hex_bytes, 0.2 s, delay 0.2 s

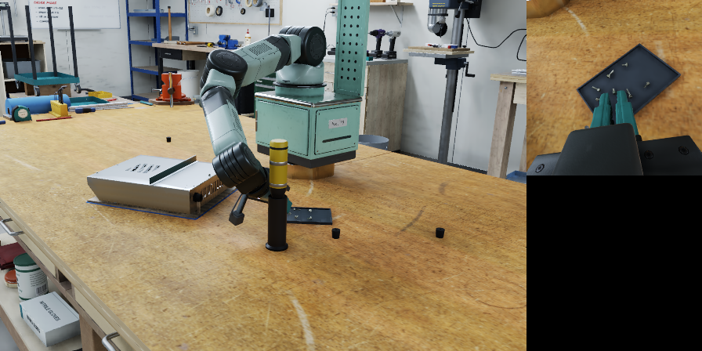R 51 419 1151, 46 61 64, 81 0 -58, 10. Camera 1217, 0 29 96, 100 -1 0

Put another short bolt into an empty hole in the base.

7DC805820800800800E43
